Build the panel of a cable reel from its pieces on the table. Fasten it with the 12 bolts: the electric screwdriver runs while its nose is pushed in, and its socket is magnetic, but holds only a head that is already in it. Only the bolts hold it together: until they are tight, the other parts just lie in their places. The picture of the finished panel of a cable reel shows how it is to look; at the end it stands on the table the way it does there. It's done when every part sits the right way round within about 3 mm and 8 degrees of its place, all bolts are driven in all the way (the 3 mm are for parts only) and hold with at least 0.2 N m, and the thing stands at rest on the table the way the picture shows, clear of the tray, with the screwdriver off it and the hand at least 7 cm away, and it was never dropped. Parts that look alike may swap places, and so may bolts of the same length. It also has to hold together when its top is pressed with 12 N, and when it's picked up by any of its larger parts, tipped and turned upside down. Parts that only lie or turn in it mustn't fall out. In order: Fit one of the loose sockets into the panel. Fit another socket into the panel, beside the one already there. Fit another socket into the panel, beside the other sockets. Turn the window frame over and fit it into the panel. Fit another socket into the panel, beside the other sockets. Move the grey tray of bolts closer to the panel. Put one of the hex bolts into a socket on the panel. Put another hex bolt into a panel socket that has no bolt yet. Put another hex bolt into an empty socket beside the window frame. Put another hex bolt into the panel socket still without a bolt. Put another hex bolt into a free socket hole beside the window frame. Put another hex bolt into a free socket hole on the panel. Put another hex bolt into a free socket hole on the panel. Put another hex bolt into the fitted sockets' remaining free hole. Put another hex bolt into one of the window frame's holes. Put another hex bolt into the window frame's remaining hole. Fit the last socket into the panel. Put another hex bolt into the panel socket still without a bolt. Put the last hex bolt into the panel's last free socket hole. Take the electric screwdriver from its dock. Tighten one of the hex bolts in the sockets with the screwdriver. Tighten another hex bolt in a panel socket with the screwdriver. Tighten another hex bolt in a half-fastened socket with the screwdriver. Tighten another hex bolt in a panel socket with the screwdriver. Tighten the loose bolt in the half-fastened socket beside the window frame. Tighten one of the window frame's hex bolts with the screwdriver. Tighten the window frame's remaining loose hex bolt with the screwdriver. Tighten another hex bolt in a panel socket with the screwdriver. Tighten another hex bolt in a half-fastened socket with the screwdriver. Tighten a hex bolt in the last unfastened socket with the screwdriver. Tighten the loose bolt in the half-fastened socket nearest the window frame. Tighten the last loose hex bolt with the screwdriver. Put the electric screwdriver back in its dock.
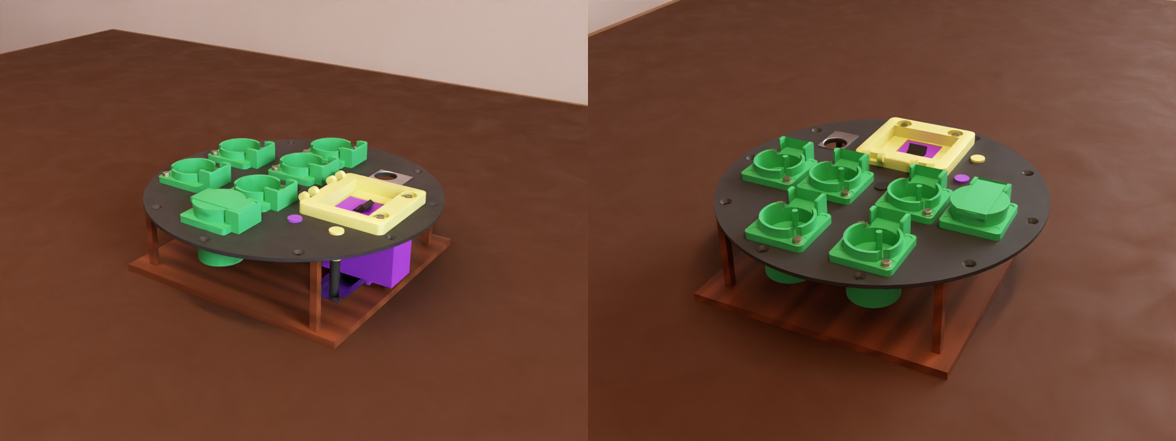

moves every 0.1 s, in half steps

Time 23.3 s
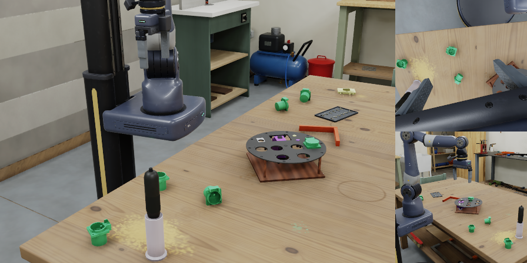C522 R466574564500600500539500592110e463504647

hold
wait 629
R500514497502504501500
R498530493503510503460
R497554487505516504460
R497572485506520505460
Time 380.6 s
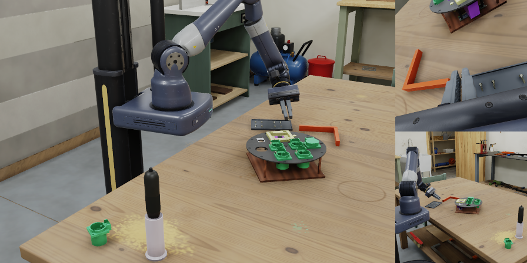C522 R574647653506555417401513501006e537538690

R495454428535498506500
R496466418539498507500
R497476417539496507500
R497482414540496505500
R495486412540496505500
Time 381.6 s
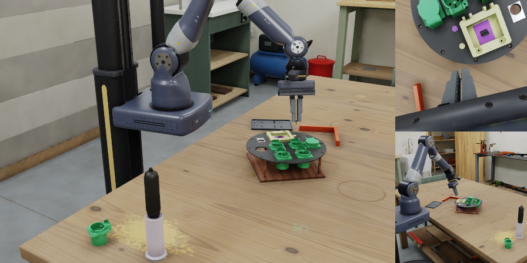C522 R573636611501597474400501501006e517519647

R497488417539494504500
R496488415540494502500
R496490418540494502500
R496492421540496502500
R495496422537496503500
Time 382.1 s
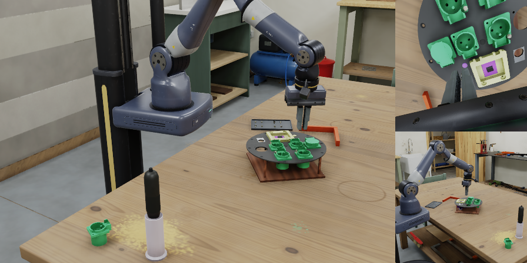C522 R572634588498599512400499496006e518529626

R494502430533496501500
R497510445527496502500
R498516462518498500500
R498520480510498501500
R498514493
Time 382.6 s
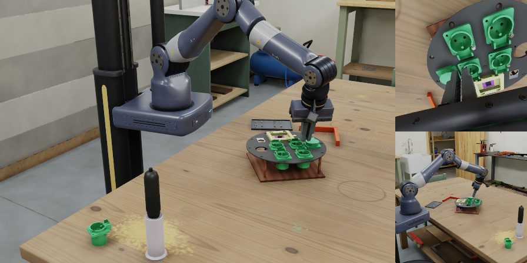C522 R572637575497594534400499493006e521544611

R498506499500500500500
hold
hold
hold
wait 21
R500504500500498500500
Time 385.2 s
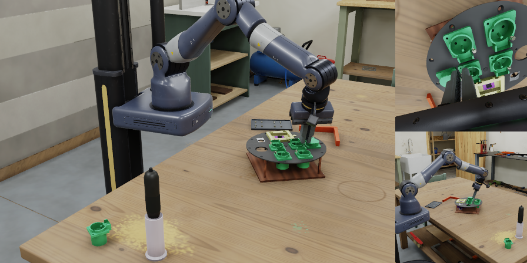C522 R572637574496594534400499493006e522545610

R500508500
R500510500500498500500
R497510500
R499508502
R499504502
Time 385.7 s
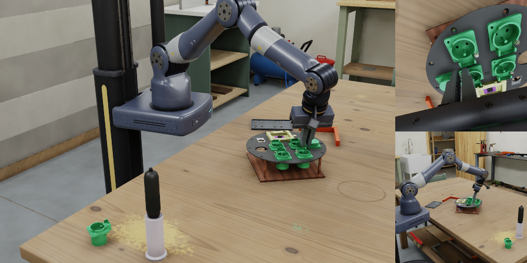C522 R572640574496594534400499491006e522547609

R499502502
R497502500
R497502500
R499502502
hold
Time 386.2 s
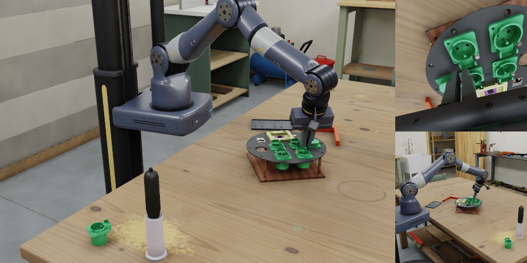C522 R572641574496594534400499491006e523547609

R499500502
hold
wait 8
R497498500500500500503
hold
hold
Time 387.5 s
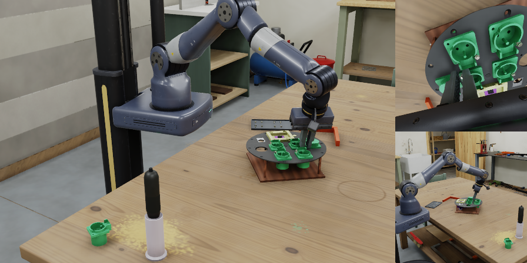C522 R572641574496594534400499491008e523547609

hold
hold
hold
hold
R499498502
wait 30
R497490503
R499472507497500500500
R499462523492502501505
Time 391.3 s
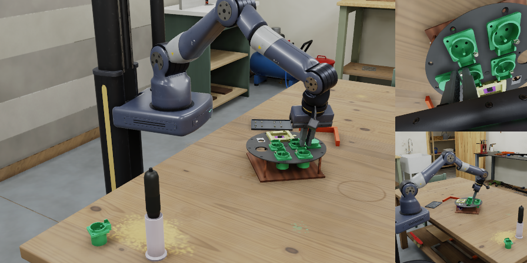C522 R572639575496594533400498491008e522545610

R497468550480502502500
R495480574469504503500
R496496586463504503500
R498508590462504505500
R499514591463504503500
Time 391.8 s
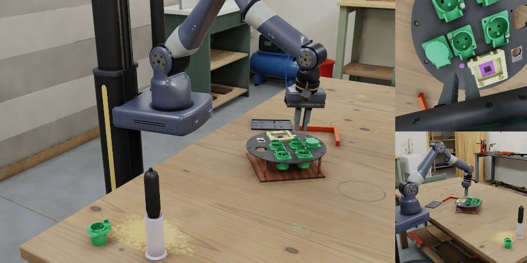C522 R571636594494600506400494496013e519527630

R498516590462504502500
R496516591462504502500
R496516588465506502500
R496516588463506500500
R495516590462504502500
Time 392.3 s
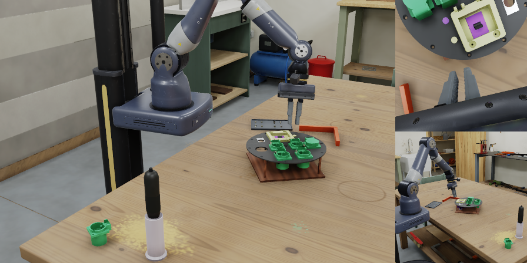C522 R571641618491595470400492503013e522522651

R496516588463504500500
R496518588463506500500
R496518586463506500500
R496518588462504499500
R496518586463504497500
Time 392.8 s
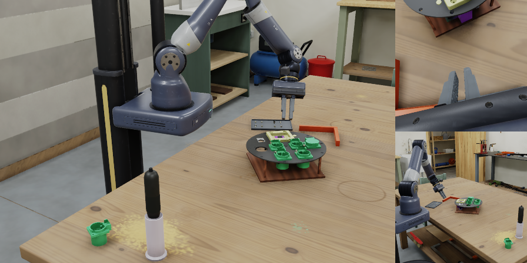C522 R570645642490578439401494509013e531528673

R496518586464504499500
R497520584464504499500
R497520576467502499500
R497522563473502498500
R497520544480502499500
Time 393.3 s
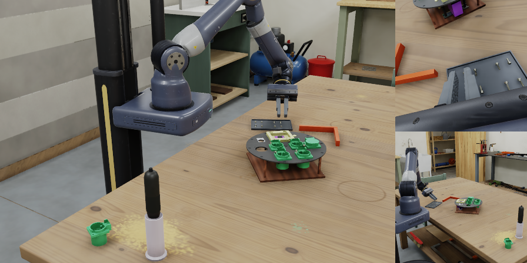C522 R570651664489556418401499512013e539544696

R497520529487502500500
R496514515494500500500
R498508506
R498500499500500500500
hold
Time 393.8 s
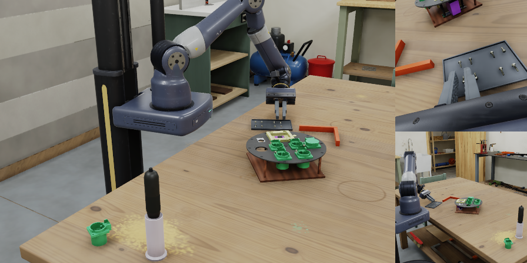C522 R570654668489550414401500513013e540550701

hold
R498500499
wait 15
R499502502
R499506502
R497508500
R498508499
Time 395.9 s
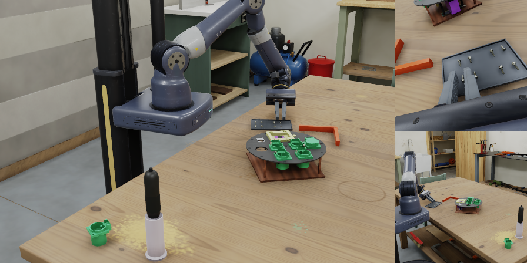C522 R570655669489550414401500513013e541551701

R498508499
R498506499
R500502500
R500502500
hold
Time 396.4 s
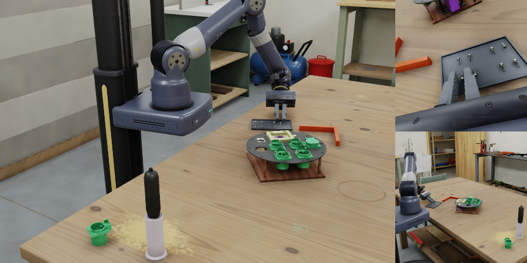C522 R570657669489550414401500513013e542552702

hold
R498498499
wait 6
R498498499500500500495
hold
R498500499500500500497
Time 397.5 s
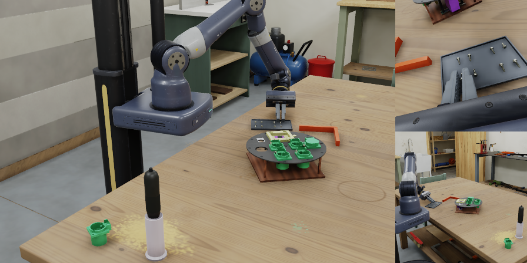C522 R570657669489550414401500513007e542552702

hold
hold
R498500499500500500497
hold
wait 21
R498488499501500498500
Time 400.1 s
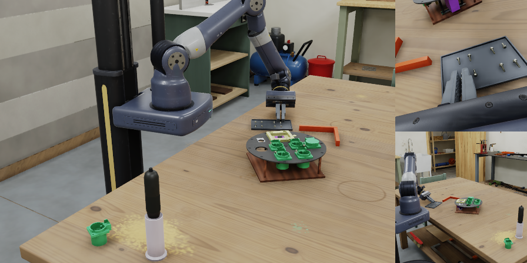C522 R570657669489550414401500513006e542553702

R498468496
R498446487504500495500
R497430479507504488500
R495426459512508479500
R493438440520512470500
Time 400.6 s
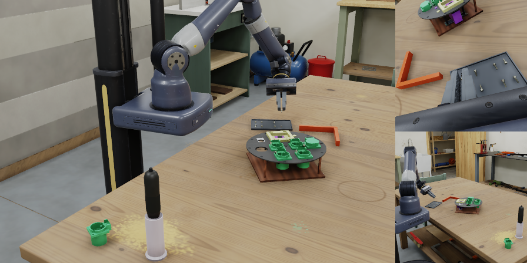C522 R570643664491556417402508516006e534538695

R492454423525516464500
R490470416528520461500
R487484410530524458500
R487492410532526459500
R489496407535526462500
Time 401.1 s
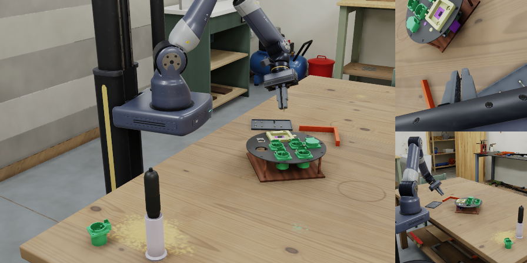C522 R567636641502577436415535540006e520519672

R489496404537528463500
R488496406535530464500
R488496409536530467500
R490496413537530471500
R490494416536530473500
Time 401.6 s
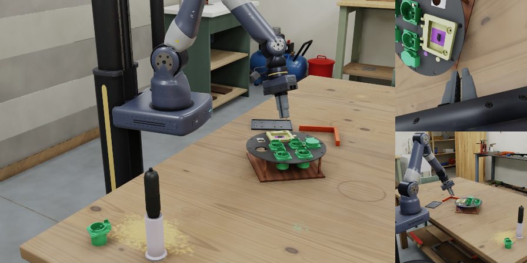C522 R564635616515592464444537574006e508513653

R491496417535530477500
R490498421534528479500
R492500425534528481500
R491502424535528483500
R492502428535526483500
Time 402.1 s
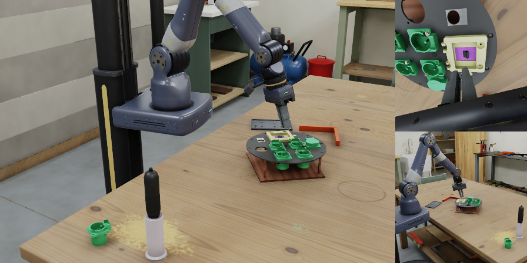C522 R562635595527596490473517595006e503515637

R493504437532524487500
R496508455522518492500
R496510471515510494500
R497508485508506496500
hold
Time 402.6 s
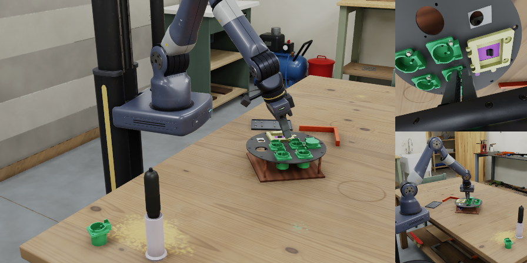C522 R561637583534594505488499599006e503521625

hold
hold
hold
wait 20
R500500500
R500504500500498500500
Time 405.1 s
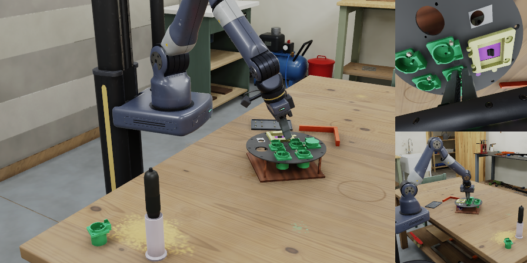C522 R561638583534594505488499599006e504521625

R498508499
R498510499500498500500
R500508500
R499506502
R499506502
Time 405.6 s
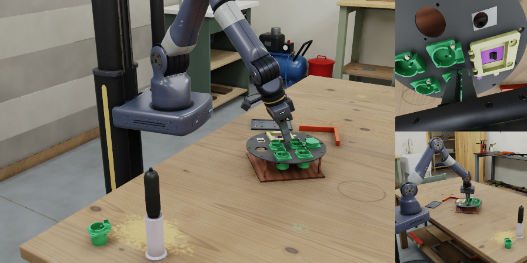C522 R561640583534594505486499599006e505522623

R499504502
R499502502
R499502502
hold
R498502499
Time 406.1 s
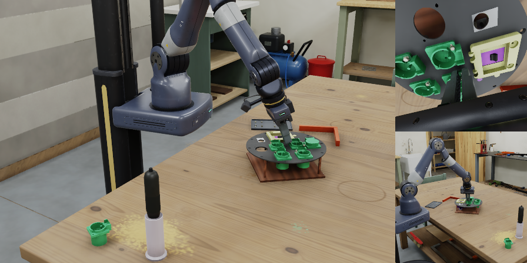C522 R561641583534594505487499599006e505522623

hold
hold
R499498502
hold
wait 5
R500500500500500500503
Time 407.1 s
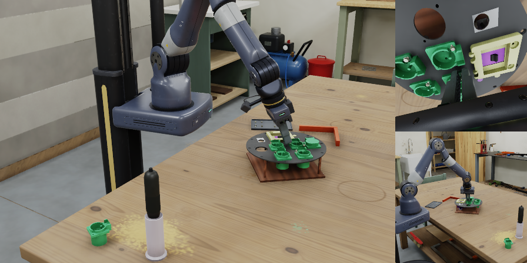C522 R561641583534594505487499599007e505523623

hold
R499498502
hold
hold
hold
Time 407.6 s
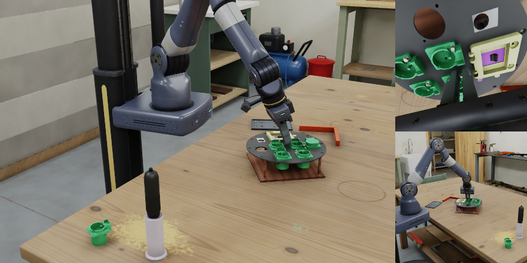C522 R561641583534594505487499599008e505523623

hold
hold
hold
hold
hold
hold
hold
hold
R499500502
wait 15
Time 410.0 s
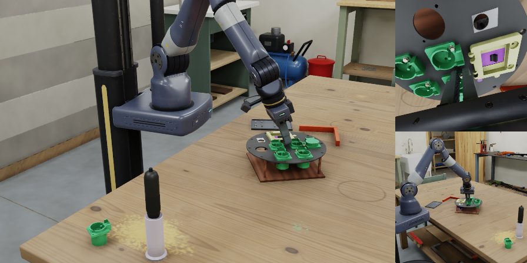C522 R561641583534594505487499599008e505523623

R499496502502500501500
R498484509504504501500
R496474520510510503504
R491474548522522508500
R489482572532534514500
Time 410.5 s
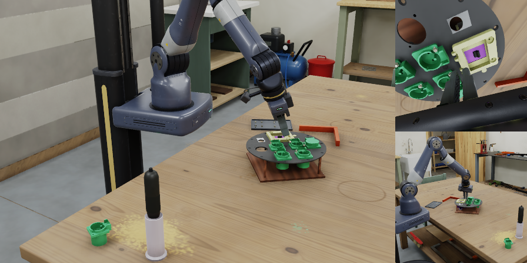C522 R560637590530594513499487599008e504520626

R486492585537542518500
R484496591539544522500
R484498591539544525500
R485498592539544528500
R485498592538542529500
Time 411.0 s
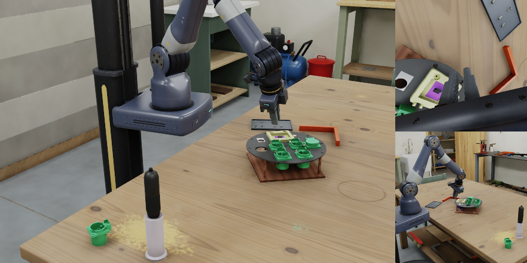C522 R556636615518592536544460580012e505518631

R485500592537542531500
R485500592535542532500
R486500591534542537500
R485500589533540538500
R484500591532538540500
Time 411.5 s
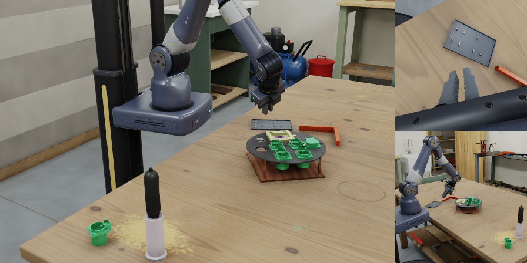C522 R552636640507581558583462542012e509519634

R484500591531536541500
R485502589529534543500
R484508591528532547500
R483520588527530546500
R487538575523526541500
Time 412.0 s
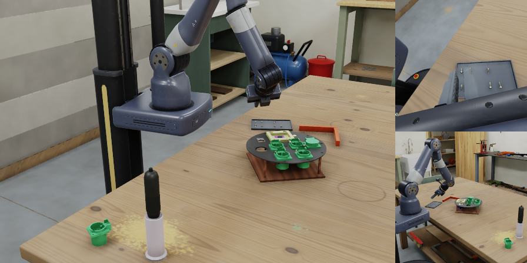C522 R548639664497564577600496507012e518523637

R491552563519522537500
R494556542512512523500
R493552523505506512500
R496542507502504504500
R497530503502502501500
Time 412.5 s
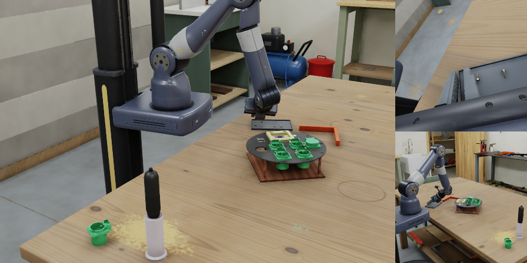C522 R547653672494557582599512499012e532536634

R499516502
R500504500
hold
hold
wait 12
R498502499
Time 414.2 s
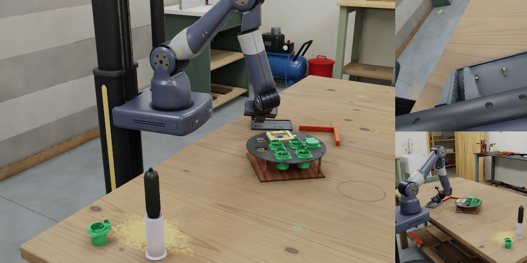C522 R547654673494557582599512499012e533538633

R497506500
R499508502
R499508502
R500508500
R498506499
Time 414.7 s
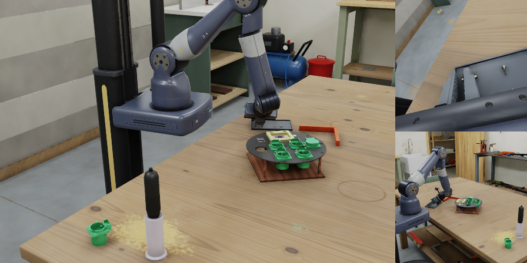C522 R547657673494557582599512499012e534540632

R497504500
R497502500
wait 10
R500500500500500500496
hold
R499498502500500500496
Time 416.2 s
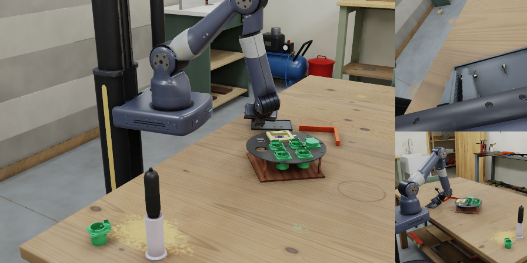C522 R547657673494557582599512499007e535541632

R499498502498500499497
R498500499
R498500499
hold
hold
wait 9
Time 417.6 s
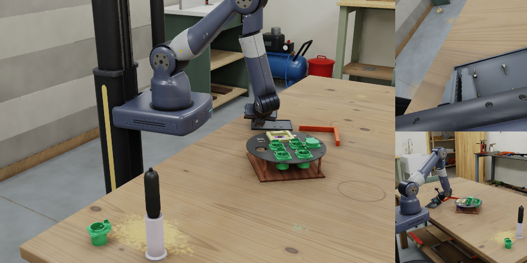C522 R547657673494557582599512498006e535541632

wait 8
R498494499
R498476499
R499456492499502504500
R503440469493506515500
R507438445486512522500
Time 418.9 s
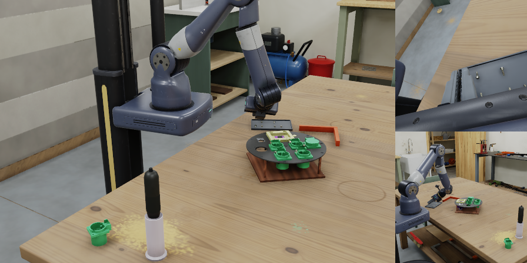C522 R548649670493559580598517496006e529534634

R508448423481518531500
R508464410479520537500
R509476403475524539500
R510486401472526539500
R513490398472528539500
